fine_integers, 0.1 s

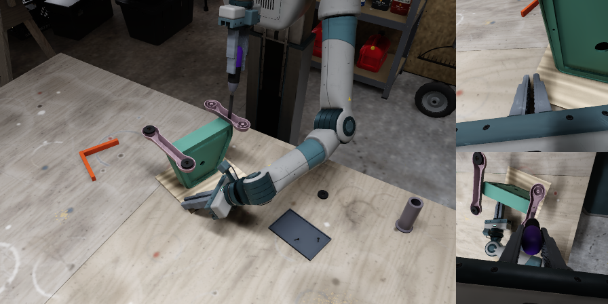R 408 109 338, 27 9 -96, -96 9 -27, 34. L 672 113 22, 16 -79 -59, -98 -19 -2, 8. Base. Camera 1257 615 976, -61 -38 -70, -53 85 0
40830,10941,33787,-19499,21076,-1748,3354,67218,11252,2243,18289,-15288,9500,797,0,0,0

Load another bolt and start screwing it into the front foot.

40180,10225,33214,-19421,20949,-2152,2299,66444,11206,-1128,18767,-15599,8775,899,-2,-6,-1
